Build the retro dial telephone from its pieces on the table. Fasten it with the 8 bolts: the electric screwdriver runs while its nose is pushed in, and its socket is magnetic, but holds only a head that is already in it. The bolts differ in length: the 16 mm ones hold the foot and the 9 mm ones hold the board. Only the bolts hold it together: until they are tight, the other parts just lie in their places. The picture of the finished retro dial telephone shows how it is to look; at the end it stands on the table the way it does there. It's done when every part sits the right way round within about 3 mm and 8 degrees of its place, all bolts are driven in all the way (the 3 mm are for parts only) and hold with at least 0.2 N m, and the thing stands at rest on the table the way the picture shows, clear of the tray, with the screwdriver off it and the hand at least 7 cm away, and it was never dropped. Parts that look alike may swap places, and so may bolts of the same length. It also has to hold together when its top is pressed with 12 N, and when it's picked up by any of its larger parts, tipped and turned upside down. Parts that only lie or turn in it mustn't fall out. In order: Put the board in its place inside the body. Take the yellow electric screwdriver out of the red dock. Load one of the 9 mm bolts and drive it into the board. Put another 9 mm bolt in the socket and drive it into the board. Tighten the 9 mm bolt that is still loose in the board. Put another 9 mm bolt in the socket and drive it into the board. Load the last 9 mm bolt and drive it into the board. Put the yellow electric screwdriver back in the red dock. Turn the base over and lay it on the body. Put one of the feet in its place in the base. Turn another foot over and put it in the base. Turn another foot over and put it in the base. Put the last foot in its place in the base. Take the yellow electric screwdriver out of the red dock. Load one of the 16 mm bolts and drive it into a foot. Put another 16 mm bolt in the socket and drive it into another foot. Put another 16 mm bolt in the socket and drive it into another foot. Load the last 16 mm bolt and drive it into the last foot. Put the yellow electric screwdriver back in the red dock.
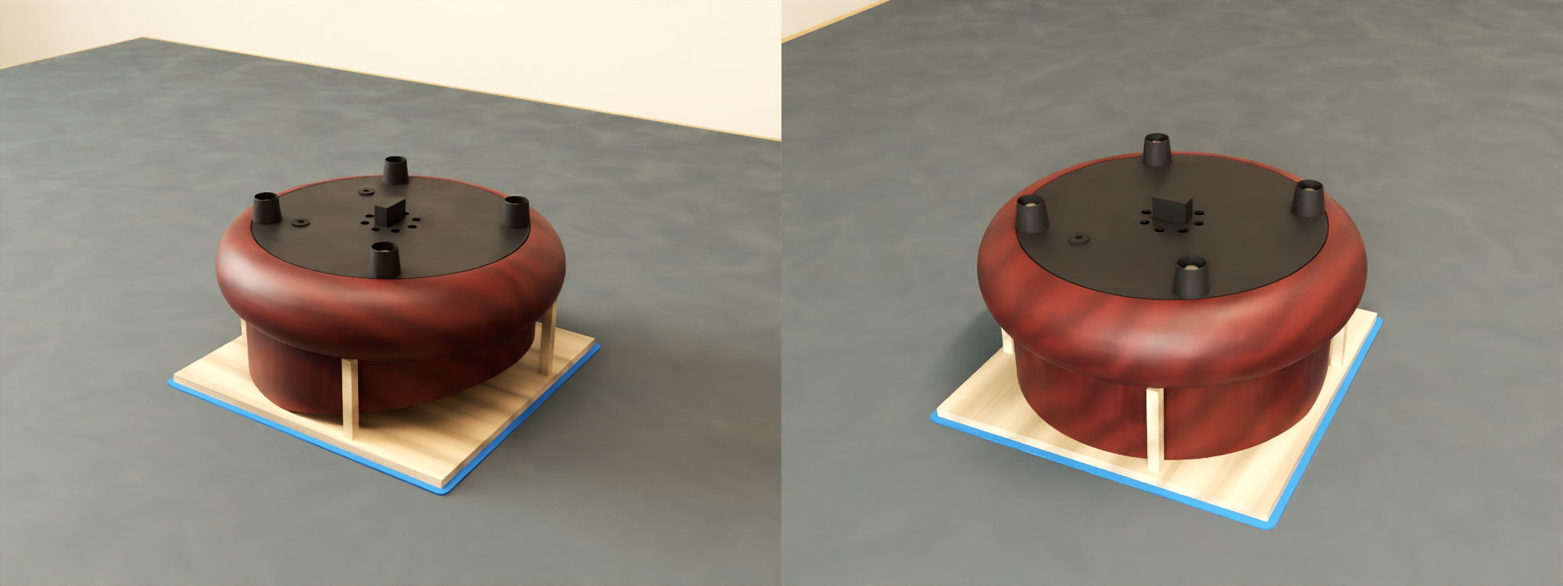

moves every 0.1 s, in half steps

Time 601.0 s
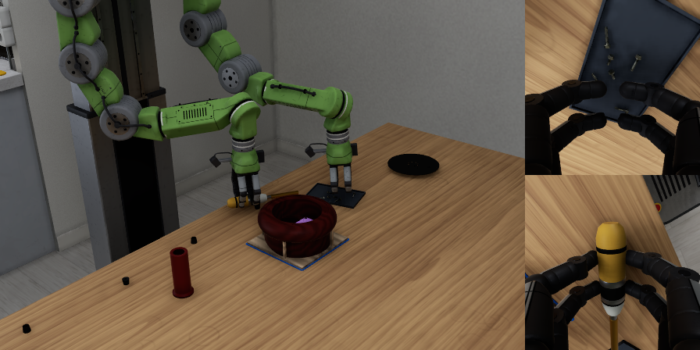C525 R483704656500600499473501596022t519481645i518519645m482519645r482481645e406642657 L548706669508600499512500599011t518513631i518487631m482487631r482514631e480634713

Ri499461477m499460475r499541475
Ri499461477m499460475r499541475
Ri499461477m499460475r499541475
Ri499461477m499460475r499541475
Ri499461477m499460475r499541475
Ri499461477m499460475r499541475
Ri499461477m499460475r499541475
Ri499461477m499460475r499541475
Ri499461477m499460475r499541475
Ri499461477m499460475r499541475
Ri499461477m499460475r499541475
Ri499461477m499460475r499541475
Ri499461477m499460475r499541475
Ri499461477m499460475r499541475
Ri499461477m499460475r499541475
Ri499461477m499460475r499541475
Ri499461477m499460475r499541475
Ri499461477m499460475r499541475
Ri499461477m499460475r499541475
Ri499461477m499460475r499541475
Ri499461477m499460475r499541475
Ri499461477m499460475r499541475
Ri499461477m499460475r499541475
Ri499461477m499460475r499541475
Ri499461477m499460475r499541475
Ri499461477m499460475r499541475
Ri499461477m499460475r499541475
Ri499461477m499460475r499541475
Ri499461477m499460475r499541475
Ri499461477m499460475r499541475
Ri499461477m499460475r499541475 L500500500
Ri499461477m499460475r499541475 L498508499
Ri499461477m499460475r499541475 L497516501500502500500
Ri499461477m499460475r499541475 L497522501
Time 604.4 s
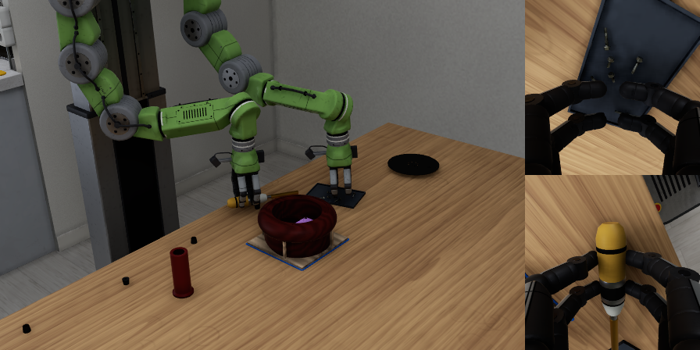C525 R483704656500600499473501596022t519481645i518519645m482519645r482481645e406642657 L548708669508600499512500599011t518513631i518487631m482487631r482514631e480634713

Ri499461477m499460475r499541475 L498524499
Ri499461477m499460475r499541475 L498518499
Ri499461477m499460475r499541475 L498508499
Ri499461477m499460475r499541475
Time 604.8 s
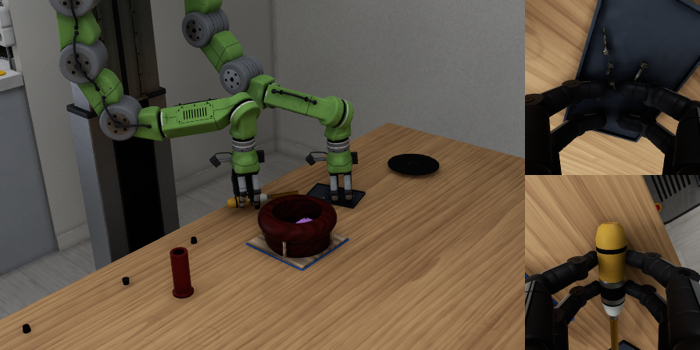C525 R483704656500600499473501596022t519481645i518519645m482519645r482481645e406642657 L549712669508600499513500599011t518513631i518487631m482487631r482514631e481635712

Ri499461477m499460475r499541475
Ri499461477m499460475r499541475
Ri499461477m499460475r499541475
Ri499461477m499460475r499541475
Ri499461477m499460475r499541475
Ri499461477m499460475r499541475
Ri499461477m499460475r499541475
Ri499461477m499460475r499541475
Ri499461477m499460475r499541475
Ri499461477m499460475r499541475 L497500501
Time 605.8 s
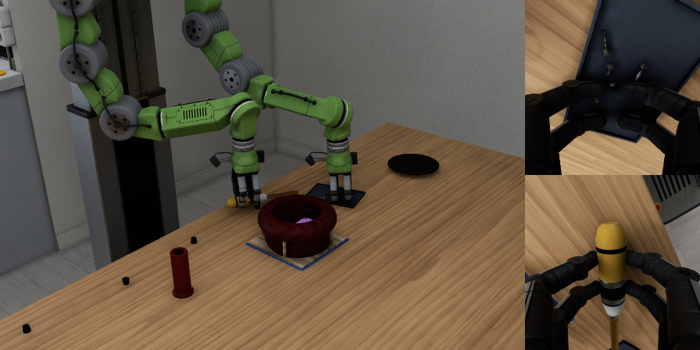C525 R483704656500600499473501596022t519481645i518519645m482519645r482481645e406642657 L548713669508600499513500599011t518513631i518487631m482487631r482514631e481635713

Ri499460477m499460475r499541475
Rt500527487i499460477m499460475r499541475 L497502501
Ri499460477m499460475r499541475
Ri499461477m499460475r499541475 L498502499
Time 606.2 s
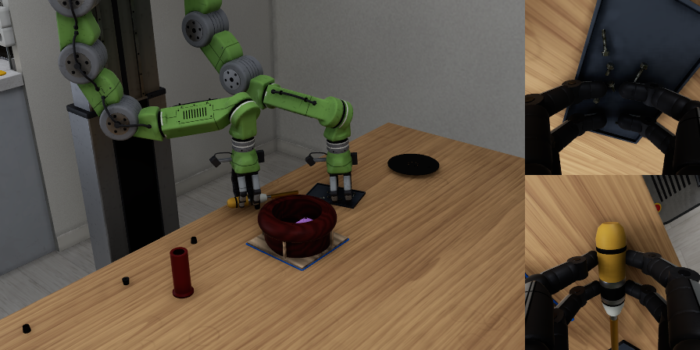C525 R483704656500600499473501596022t519481645i518519645m482519645r482481645e406642657 L548713669508600499513500599010t518513630i518487631m482487631r482514631e481635713

Ri499461477m499460475r499541475
Ri499461477m499460475r499541475 L497504501t500499500i500501500m500501499r500499500
Ri499461477m499460475r499541475
Ri499461477m499460475r499541475 L497502501t500500501
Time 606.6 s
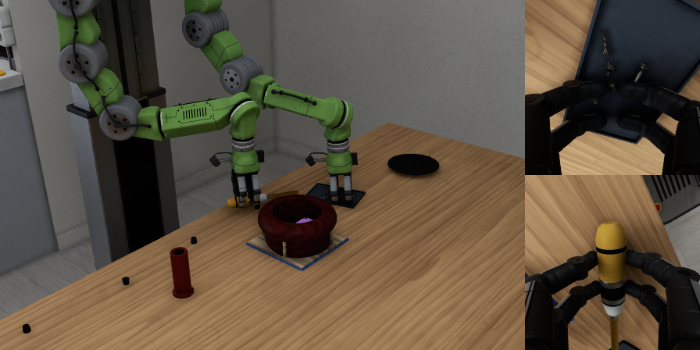C525 R483704656500600499473501596022t519481645i518519645m482519645r482481645e406642657 L549713669508600499513500599009t518512630i518488630m482487630r482513631e481635712

Ri499461477m499460475r499541475 L497502501t500499499i500502499m500504498r500497498
Ri499461477m499460475r499541475 Lt500497499i500504498m500506497r500495497
Ri499461477m499460475r499541475 L497504501m500505498
Ri499461477m499460475r499541475 Li500503499
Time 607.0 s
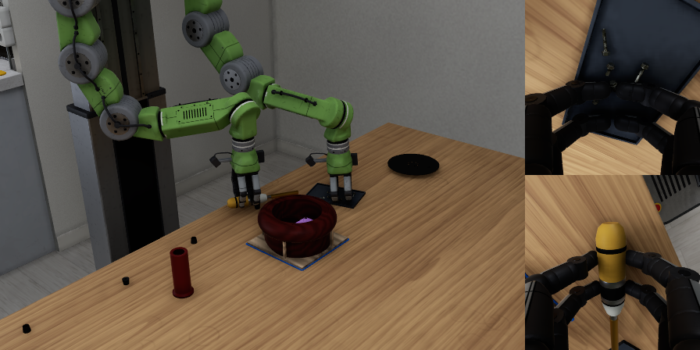C525 R483704656500600499473501596022t519481645i518519645m482519645r482481645e406642657 L549713669508600499513500599003t518510629i518491628m482492628r482509628e481635712

Ri499460477m499460475r499541475 L497502501t500499500i500502500m500502500r500498500
Ri499460477m499460475r499541475 Lt500499500i500502500r500498500
Ri499461476m499460475r499541475 Lm500502500
Ri499461476m499460475r499541475 L497502501t500499501i500502500r500498500
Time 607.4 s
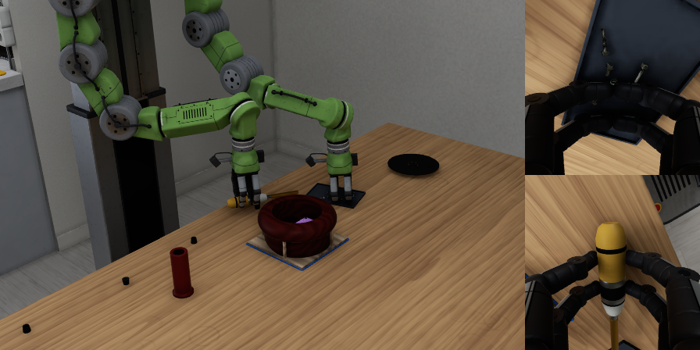C525 R483704656500600499473501596022t519481645i518519645m482519645r482481645e406642657 L549713669508600499513500599000t518508628i518493628m482493628r482507628e481635712

Ri499461477m499460475r499541475 L497504501t500498501
Ri499461477m499460475r499541475 Lm500502499
Ri499461477m499460475r499541475 Li500502500r500498499
Ri499461477m499460475r499541475 Lm500503499r500497499
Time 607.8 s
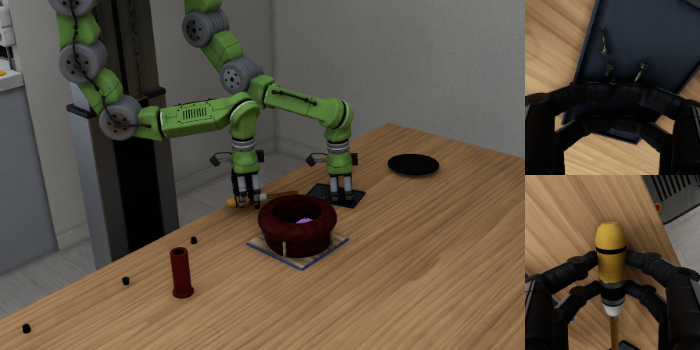C525 R483704656500600499473501596022t519481645i518519645m482519645r482481645e406642657 L549713669508600499513500599000t518507628i518493628m482494629r482507629e482635712

Ri499461477m499460475r499541475
Ri499461477m499460475r499541475
Ri499461477m499460475r499541475 Lt500498500i500503499
Ri499461477m499460475r499541475 L497502501
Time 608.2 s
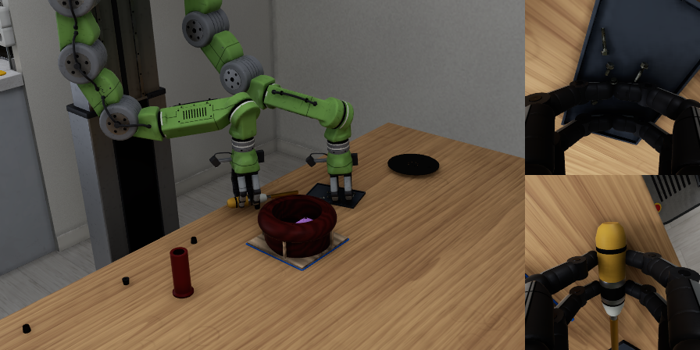C525 R483704656500600499473501596022t519481645i518519645m482519645r482481645e406642657 L549713669508600499513500599000t518507629i518493628m482494629r482507629e482635712

Ri499461477m499460475r499541475
Ri499461477m499460475r499541475
Ri499461477m499460475r499541475
Ri499461477m499460475r499541475
Ri499461477m499460475r499541475 Le503482497
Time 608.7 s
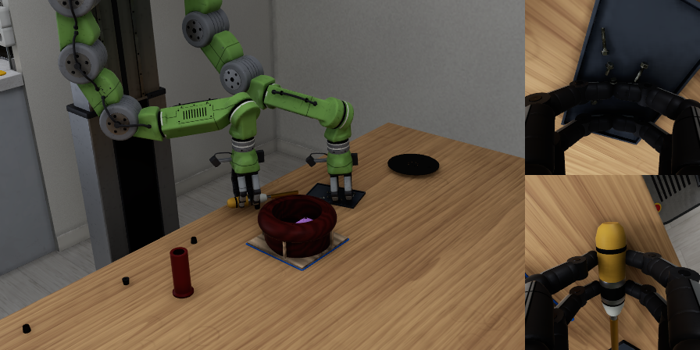C525 R483704656500600499473501596022t519481645i518519645m482519645r482481645e406642657 L549713669508600499513500599000t518507629i518493629m482494629r482507629e481635712

Ri499461477m499460475r499541475e500502500
Ri499461477m499460475r499541475 Le501494498
Ri499461477m499460475r499541475e498508499 Lm500503499r500497499
Ri499461477m499460475r499541475 Li500504499e501494498
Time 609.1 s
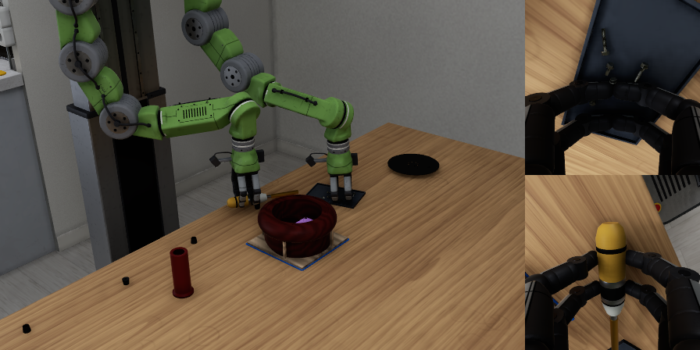C525 R483703656500600499473501596022t519481645i518519645m482519645r482481645e406642657 L549713669508600499513500599000t518507629i518493629m482494629r482507629e482633712

Ri499461477m499460475r499541475 L497504501t500497499i500505498m500505498r500495498
Ri499461477m499460475r499541475 L497504501t500494497i500509495m500509495r500491495
Ri499461477m499460475r499541475 Lt500493497i500511494m500511494r500490494
Ri499460477m499460475r499541475 Lr500489493
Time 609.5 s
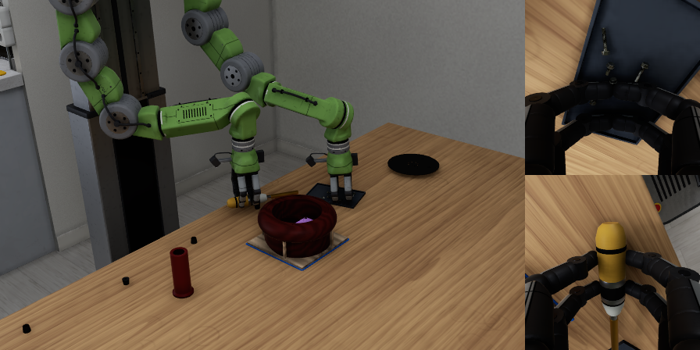C525 R483704656500600499473501596022t519481645i518519645m482519645r482481645e406641657 L549713669508600499513500599000t518507629i518493629m482494629r482506629e482632712

Ri499460477m499460475r499541475 L497502501
Ri499461476m499460475r499541475 Lt500493496
Ri499461476m499460475r499541475 Li500512493
Ri499461477m499460475r499541475
Ri499461477m499460475r499541475
Ri499461477m499460475r499541475
Ri499460476m499460475r499541475
Ri499460476m499460475r499541475
Ri499461476m499460475r499541475
Ri499461477m499460475r499541475
Ri499461477m499460475r499541475
Ri499461477m499460475r499541475 L497502501
Ri499460476m499460475r499541475 L497498501
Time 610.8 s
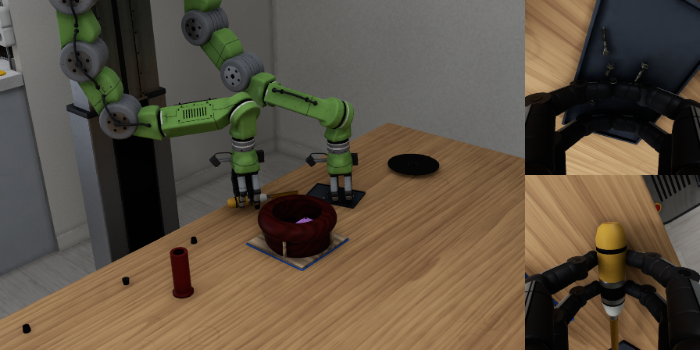C525 R483704656500600499473501596022t519481645i518519645m482519645r482481645e406641657 L549713669508600499513500599000t518507629i518493629m482495629r482506629e482632712

R502498501i499460476m499460475r499541475 L497492501
R508498501i499461476m499460475r499541475 L498486499
R518498504i499461476m499460475r499541475 L498478499
R528498506i499461477m499460475r499541475 L499474502500498500500
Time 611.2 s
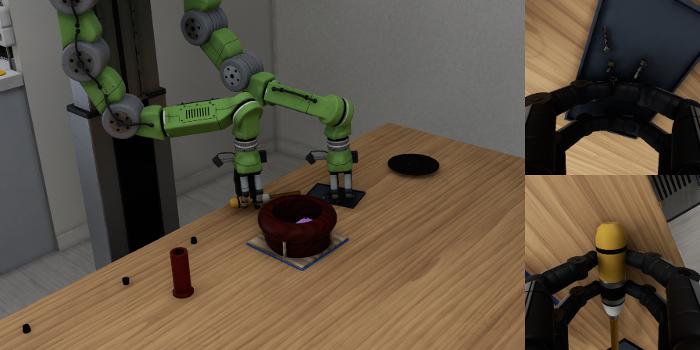C525 R485704656499600499473501596022t519481645i518519645m482519645r482481645e408641657 L549711668508600499513500599000t518507629i518494630m482495629r482506629e481632712

R537496506499500497500i499461477m499460475r499541475 L499476506499490502500
R545496507i499461477m499460475r499541475 L500480511500478504500
R548496510501498498500i499460476m499460475r499541475 L498488519499464508500
R548496510i499460476m499460475r499541475 L498494523498454510500
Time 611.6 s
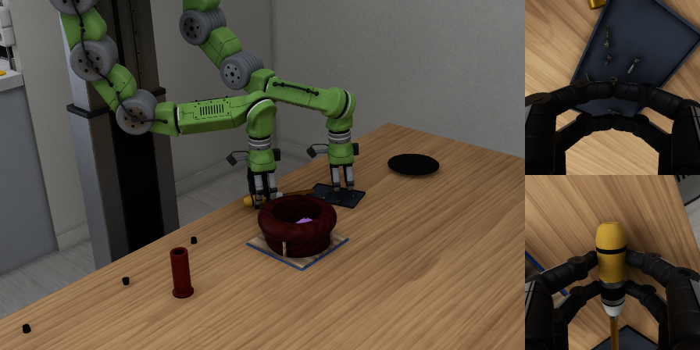C525 R495704658500600499473501596022t519481645i518519645m482519645r482481645e417638658 L549707671505600499496501600000t518507629i518494630m482495629r482506629e482631713

R544496509i499461476m499460475r499541475 L497498521500460509500
R541494507i499461476m499460475r499541475 L498498514502472505500
R528494506i499461477m499460475r499541475 L497498507501484503500t500493496
R516494503i499461477m499460475r499541475
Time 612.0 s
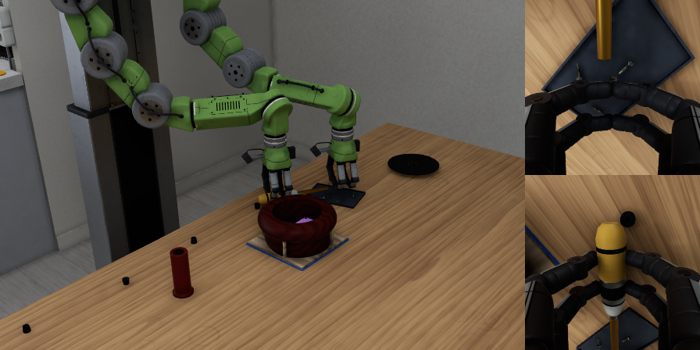C525 R504703660500600499472501596022t519481645i518519645m482519645r482481645e427635658 L549707674500600500473500596000t518507629i518494630m482495629r482506629e483630713

R508496501i499460476m499460475r499541475
Ri499460476m499460475r499541475 L497498501
R498498499499498497500i499461476m499460475r499541475
Ri499461476m499460475r499541475 Li500512492
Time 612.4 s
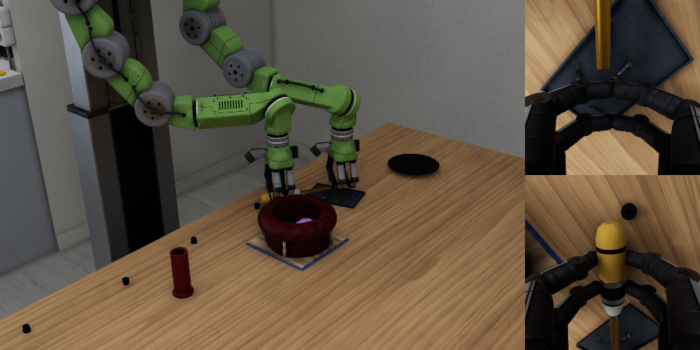C525 R505703660501600499472501596022t519481645i518519645m482519645r482481645e428634658 L549707674500600500473500596000t518507629i518494630m482495629r482506629e483630714

R497496501501500498500i499461476m499460475r499541475
Ri499461477m499460475r499541475
Ri499461477m499460475r499541475
Ri499460476m499460475r499541475
Ri499460476m499460475r499541475
Ri499460476m499460475r499541475
Ri499461476m499460475r499541475
Ri499461476m499460475r499541475
Ri499461476m499460475r499541475
Ri499460477m499460475r499541475
Ri499460477m499460475r499541475
R498498499500500500500i499460476m499460475r499541475
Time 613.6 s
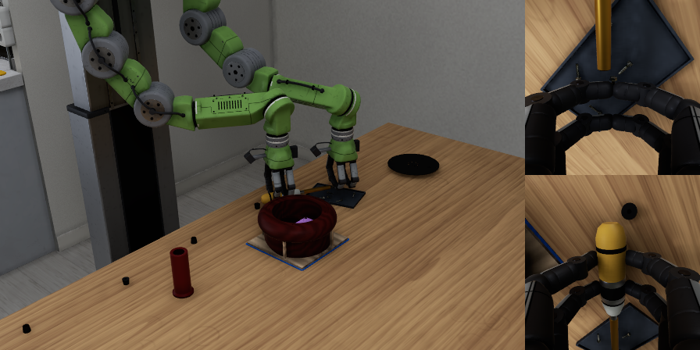C525 R505703660501600499472501596022t519481645i518519645m482519645r482481645e427634658 L549707674500600500473500596000t518507629i518494630m482495629r482506629e483630713

Ri499460476m499460475r499541475
Ri499460476m499460475r499541475 Li500512491
Ri499461476m499460475r499541475
Ri499461476m499460475r499541475
Ri499460476m499460475r499541475
Ri499460476m499460475r499541475
Ri499460476m499460475r499541475
Ri499461476m499460475r499541475
Ri499460476m499460475r499541475
Ri499460476m499460475r499541475
Ri499460477m499460475r499541476
Ri499460477m499460475r499541476
Ri499460476m499460475r499541475
Ri499460476m499460475r499541475
Ri499460476m499460475r499541475
Ri499460477m499460475r499541476
Ri499460477m499460475r499541476
Ri499460477m499460475r499541476
Ri499460476m499460475r499541475
Ri499460476m499460475r499541475 Lt500494497
Ri499460477m499460475r499541476
Ri499460477m499460475r499541476
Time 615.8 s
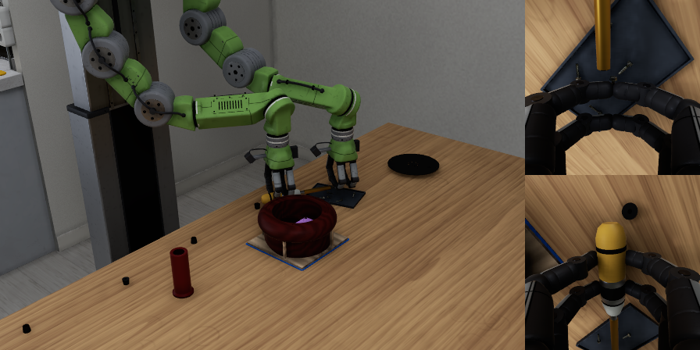C525 R505703660501600499472501596022t519481645i518519645m482519645r482481645e428634658 L549707674500600500473500596000t518507629i518494630m482495629r482506629e483630714

Ri499460477m499460475r499541476
Ri499460476m499460475r499541475
Ri499460476m499460475r499541475
Ri499460476m499460475r499541475
Ri499460477m499460475r499541476
Ri499460477m499460475r499541476
Ri499460476m499460475r499541475
Ri499460476m499460475r499541475
Ri499460476m499460475r499541475
Ri499460477m499460475r499541476
Ri499460477m499460475r499541476
Ri499460476m499460475r499541475
Ri499460476m499460475r499541475
Ri499460476m499460475r499541475
Ri499460477m499460475r499541476
Ri499460477m499460475r499541476
Ri499460476m499460475r499541475
Ri499460476m499460475r499541475
Ri499460476m499460475r499541475
Ri499460476m499460475r499541475
Ri499460476m499460475r499541475 Li500513490
Ri499460476m499460475r499541475
Ri499460476m499460475r499541475
Ri499460476m499460475r499541475
Ri499460476m499460475r499541475
Ri499460476m499460475r499541475
Ri499460476m499460475r499541475
Ri499460476m499460475r499541475
Ri499460476m499460475r499541475
Ri499460476m499460475r499541475
Ri499460476m499460475r499541475
Ri499460476m499460475r499541475
Ri499460476m499460475r499541475
Ri499460476m499460475r499541475
Ri499460476m499460475r499541475
Ri499460476m499460475r499541475
Ri499460476m499460475r499541475
Ri499460476m499460475r499541475
Ri499460476m499460475r499541475
Ri499460476m499460475r499541475
Ri499460476m499460475r499541475
Ri499460476m499460475r499541475
Ri499460476m499460475r499541475
Ri499460476m499460475r499541475
Ri499460476m499460475r499541475
Ri499460476m499460475r499541475
Ri499460476m499460475r499541475 L497498497
Ri499460476m499460475r499541475 L497496492
Ri499460476m499460475r499541475 L496494489
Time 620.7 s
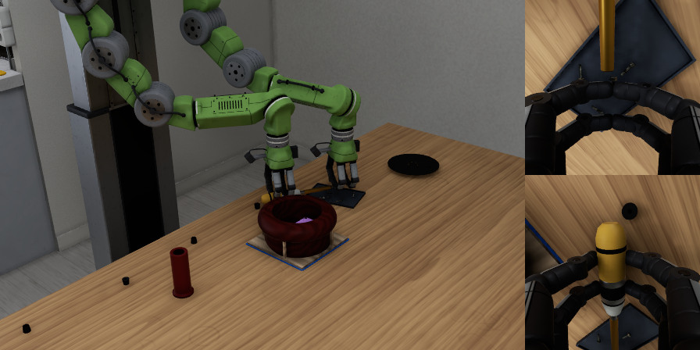C525 R505703660501600499472501596022t519481645i518519645m482519645r482481645e428634658 L549706673500600500473500596000t518507629i518494630m482495629r482506629e483629713

Ri499460476m499460475r499541475 L494494489
Ri499460476m499460475r499541475 L495494491
Ri499460476m499460475r499541475 L495496498
Ri499460476m499460475r499541475 L494498499
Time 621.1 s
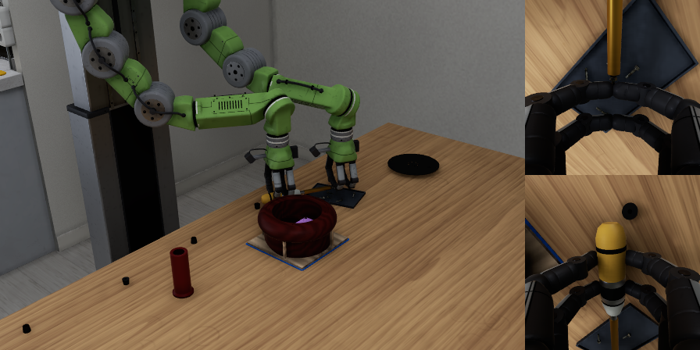C525 R505703660501600499472501596022t519481645i518519645m482519645r482481645e428634658 L548706672500600500473500596000t518507629i518494630m482495629r482506629e483629713

Ri499460476m499460475r499541475 L494498499
Ri499460476m499460475r499541475 L492498499
Ri499460476m499460475r499541475 L492498499
Ri499460476m499460475r499541475 L492498499
